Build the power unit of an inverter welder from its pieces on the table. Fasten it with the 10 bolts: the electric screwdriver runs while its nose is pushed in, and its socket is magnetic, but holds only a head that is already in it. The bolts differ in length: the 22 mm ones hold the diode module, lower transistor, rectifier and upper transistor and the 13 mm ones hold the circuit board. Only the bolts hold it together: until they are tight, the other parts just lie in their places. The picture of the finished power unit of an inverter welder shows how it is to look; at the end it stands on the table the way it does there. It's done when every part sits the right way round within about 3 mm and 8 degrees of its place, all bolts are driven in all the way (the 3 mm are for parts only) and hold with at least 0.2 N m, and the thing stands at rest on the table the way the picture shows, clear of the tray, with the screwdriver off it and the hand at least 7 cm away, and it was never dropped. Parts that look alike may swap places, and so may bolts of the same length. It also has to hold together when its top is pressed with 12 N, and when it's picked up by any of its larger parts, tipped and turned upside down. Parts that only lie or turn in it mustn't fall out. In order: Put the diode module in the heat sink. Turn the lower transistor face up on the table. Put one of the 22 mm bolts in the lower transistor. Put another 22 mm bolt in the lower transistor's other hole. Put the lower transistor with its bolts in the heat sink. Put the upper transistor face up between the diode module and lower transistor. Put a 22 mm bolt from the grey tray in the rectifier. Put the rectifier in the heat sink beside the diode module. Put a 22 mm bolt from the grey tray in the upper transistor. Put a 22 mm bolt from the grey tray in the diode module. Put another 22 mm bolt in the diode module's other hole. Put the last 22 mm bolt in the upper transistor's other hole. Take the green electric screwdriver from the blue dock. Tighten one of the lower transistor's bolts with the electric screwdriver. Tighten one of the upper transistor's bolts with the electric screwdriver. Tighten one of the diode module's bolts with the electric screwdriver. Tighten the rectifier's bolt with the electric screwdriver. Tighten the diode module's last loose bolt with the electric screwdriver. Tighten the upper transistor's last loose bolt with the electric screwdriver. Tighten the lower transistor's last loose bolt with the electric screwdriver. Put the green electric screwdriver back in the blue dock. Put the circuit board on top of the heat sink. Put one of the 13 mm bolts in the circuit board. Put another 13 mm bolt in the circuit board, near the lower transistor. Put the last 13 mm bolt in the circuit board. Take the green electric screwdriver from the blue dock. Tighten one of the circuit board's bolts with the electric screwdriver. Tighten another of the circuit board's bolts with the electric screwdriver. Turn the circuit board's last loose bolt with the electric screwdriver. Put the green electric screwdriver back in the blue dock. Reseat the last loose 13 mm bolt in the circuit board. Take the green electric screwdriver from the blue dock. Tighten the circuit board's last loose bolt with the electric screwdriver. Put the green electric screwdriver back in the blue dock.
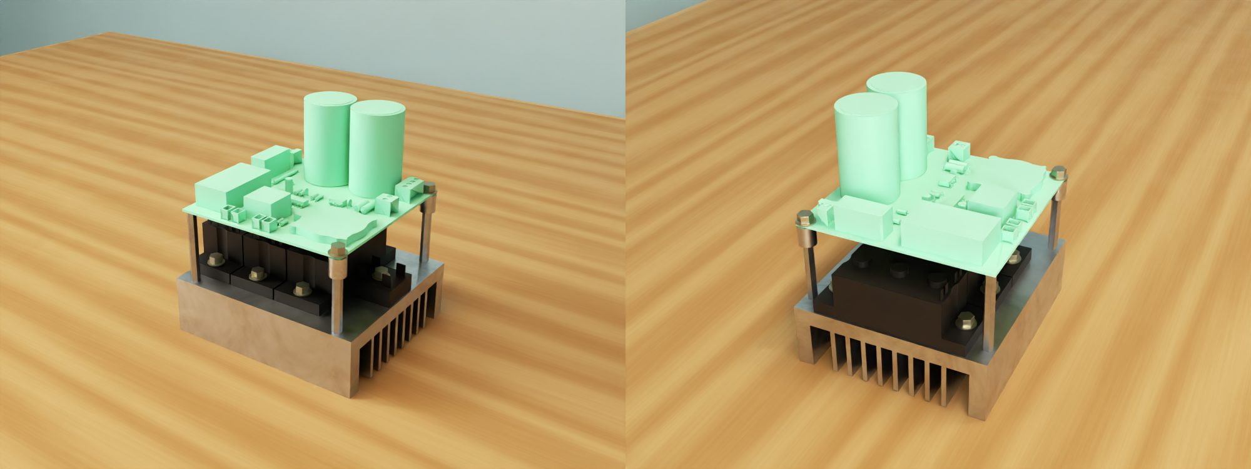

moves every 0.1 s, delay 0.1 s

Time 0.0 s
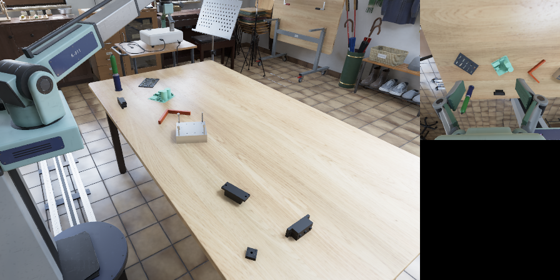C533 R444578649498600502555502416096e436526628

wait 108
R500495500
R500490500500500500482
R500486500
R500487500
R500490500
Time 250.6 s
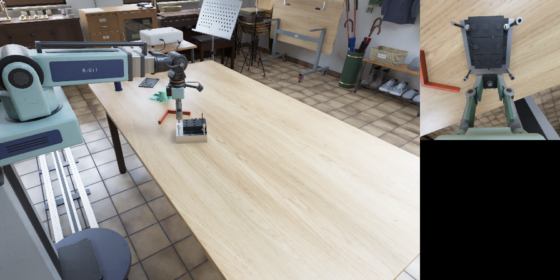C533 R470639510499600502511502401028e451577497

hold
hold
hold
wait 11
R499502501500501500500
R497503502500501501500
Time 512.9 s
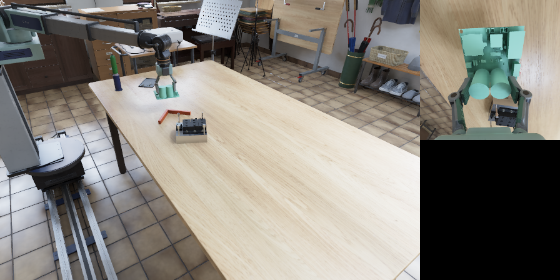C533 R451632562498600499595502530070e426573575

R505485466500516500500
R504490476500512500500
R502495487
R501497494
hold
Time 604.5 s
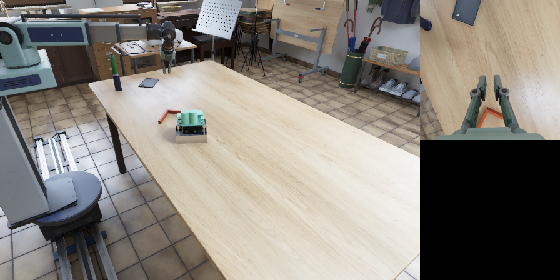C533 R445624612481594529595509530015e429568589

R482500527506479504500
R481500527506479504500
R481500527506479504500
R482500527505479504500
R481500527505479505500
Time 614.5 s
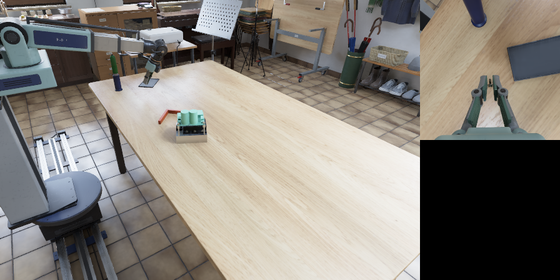C533 R410650637455589504529510595011e413592622

R532493445495508484500
R531493445495508484500
R531492445494508484500
R532493446494509485500
R531492445493509485500
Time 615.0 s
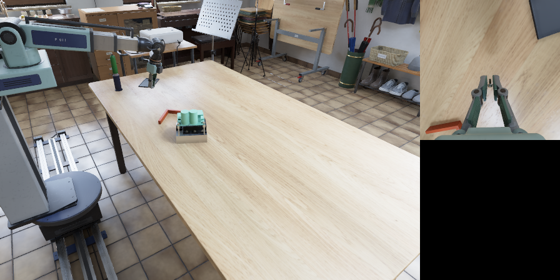C533 R423646614477597502543508590011e412585603

R530492444493509485500
R529491442492509485500
R530490441492509485500
R529491441492509486500
R528491441491509486500
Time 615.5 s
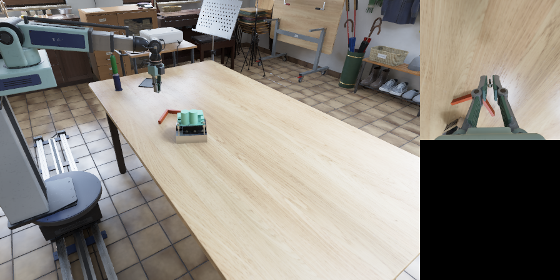C533 R436642589498600493556507583011e411581586

R527490442491509486500
R528489442490509486500
R529487442490509486500
R530487442489509487500
R531489441489509487500
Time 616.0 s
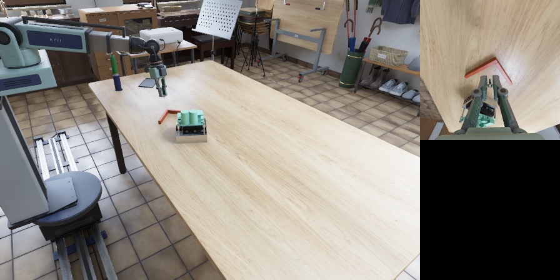C533 R447638564515597480567505574011e412579572

R532491441489509488500
R531491442489509488500
R530491443488510488500
R530492447488509489500
R528497453489508490500
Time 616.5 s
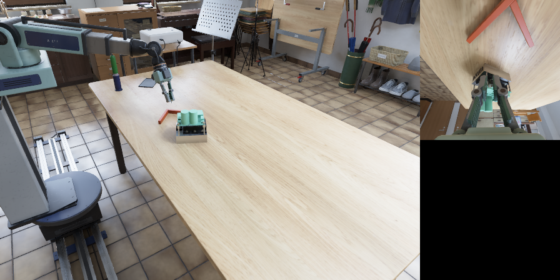C533 R460633539528589463577503564011e417579560

R520506468493506493500
R511514483496503496500
R504513495
hold
hold
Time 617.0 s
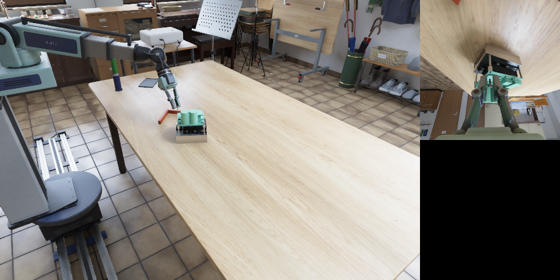C533 R467635526532581452582502557011e422584554

hold
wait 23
R501502500
R501505500499501500500
R501507500499501501500
R501507500
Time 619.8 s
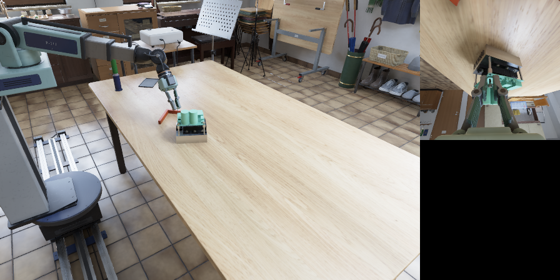C533 R467636526532581451582502557011e422585555

R501507500
R501507500
R500507500
R500507500
R500506500
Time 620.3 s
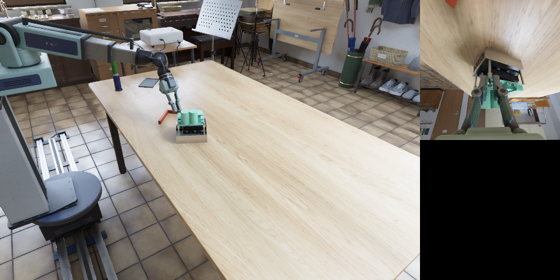C533 R468639526531581451582503557011e423588555

R500505500
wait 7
R501501500
R501501501
hold
R500501501
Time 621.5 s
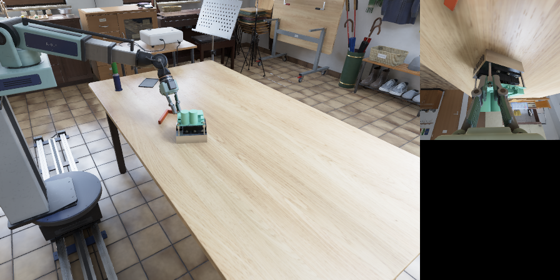C533 R468641526531581450582503557011e423589555

R499501501
hold
R499501500
R499501499
R500501499
hold
R501501499
R501501500
hold
R501501501
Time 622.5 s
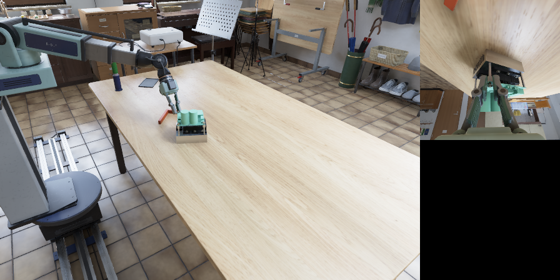C533 R468641526531581451582503557011e423589555

hold
R500501500
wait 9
R500500500
hold
hold
hold
hold
R500500500500500500514
R500500500500500500504
hold
hold
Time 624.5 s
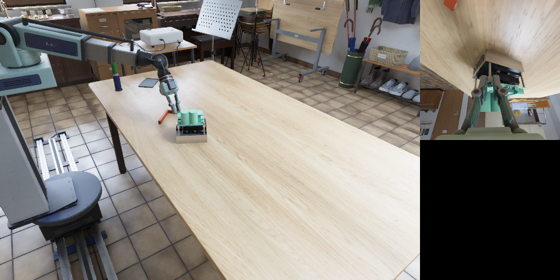C533 R468641526531581451582503557016e423589555

hold
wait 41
R499495503
R496485507
R488478516501500500500
R477476527502500501500
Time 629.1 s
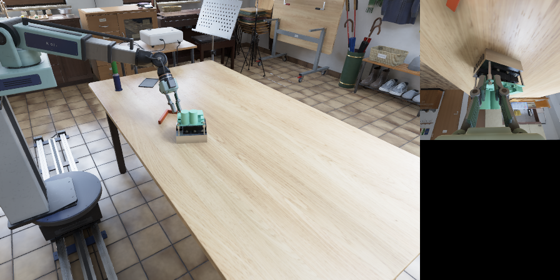C533 R467638528531581451582503557015e423588556

R467480536503501503500
R461486541504501504500
R458490544505501504533
R458491546506500504500
R459491547506500503500
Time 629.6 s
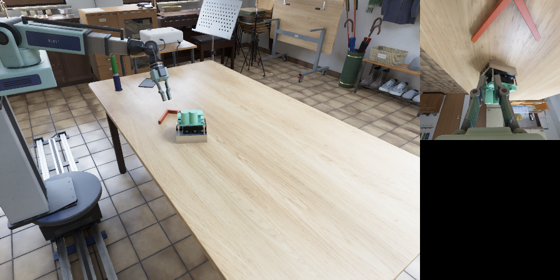C533 R453631543527585455583503556015e412580566

R461490545505500504500
R466492539504501503500
R474493531504501503500
R483496521
hold
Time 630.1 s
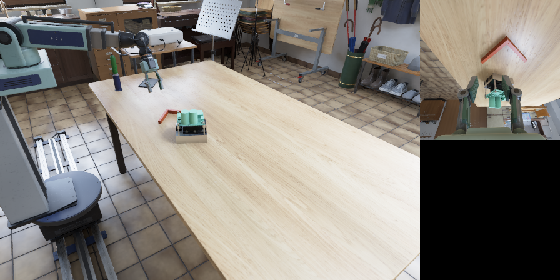C533 R438627560524589460583503556048e399574578

R497500504
hold
hold
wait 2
B500494500
B500480500
